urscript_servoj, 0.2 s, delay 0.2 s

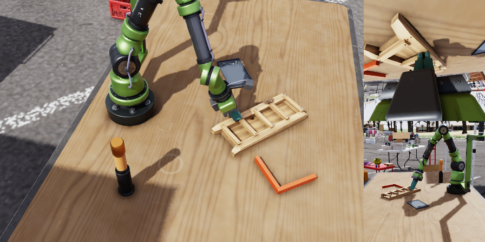R joints -29 21 -39 138 83 33 58, 365 18 45, 42 23 -88, -41 91 4, 6. Camera 374 -795 888, -16 65 -74, 97 24 1
servoj([-0.5121, 0.3709, -0.6800, 2.4057, 1.4536, 0.5724, 1.0154])
rq_move(238)

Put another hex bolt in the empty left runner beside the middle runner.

servoj([-0.5137, 0.3640, -0.6829, 2.4069, 1.4354, 0.5674, 1.0318])
rq_move(242)
